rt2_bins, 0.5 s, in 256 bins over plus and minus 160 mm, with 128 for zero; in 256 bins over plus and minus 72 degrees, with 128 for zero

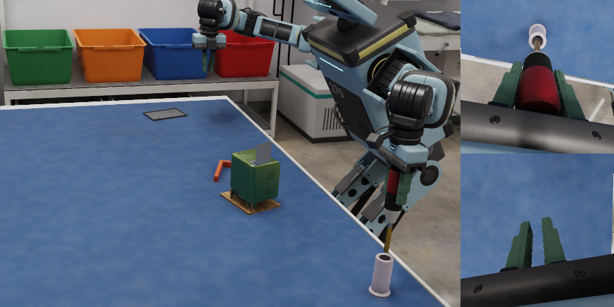R 499 -300 241, 0 -1 -100, -100 3 0, 14. L 391 778 244, 0 0 -100, 0 -100 0, 37. Base. Camera 1117 1828 807, -30 -88 -37, -95 30 5

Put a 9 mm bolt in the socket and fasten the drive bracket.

0 128 128 128 128 128 128 223 132 124 129 128 128 122 254 128 128 128
